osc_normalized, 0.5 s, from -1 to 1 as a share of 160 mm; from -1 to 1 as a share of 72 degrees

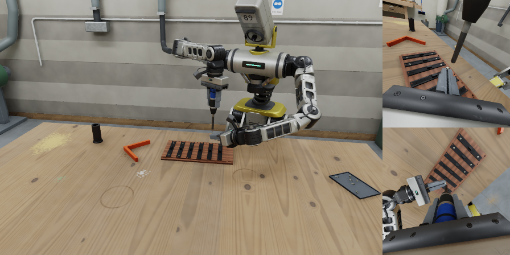R 473 -38 236, -1 0 -100, -25 -97 0, 32. L 483 -27 90, -25 -92 -32, -97 26 0, 2. Base. Camera 1491 454 623, -79 -46 -40, -51 86 1

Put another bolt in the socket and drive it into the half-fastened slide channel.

[0.027, -0.009, -0.044, 0.000, 0.000, 0.000, 0.61, 0.000, 0.000, 0.000, 0.000, 0.000, 0.000, 0.98, 0.000, 0.000, 0.000]
